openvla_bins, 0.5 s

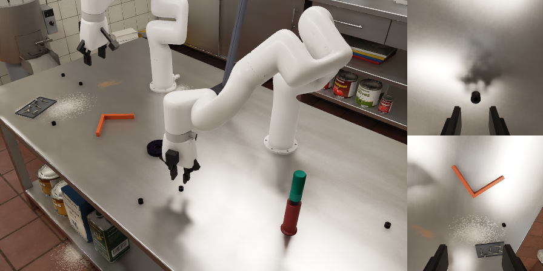R -399 -292 1375, -16 74 66, -51 50 -69, 65. L -74 120 1176, -1 81 59, 92 24 -32, 34. Camera 861, 0 -81 -59

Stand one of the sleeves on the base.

100 131 146 135 181 177 172 128 128 128 128 128 128 85
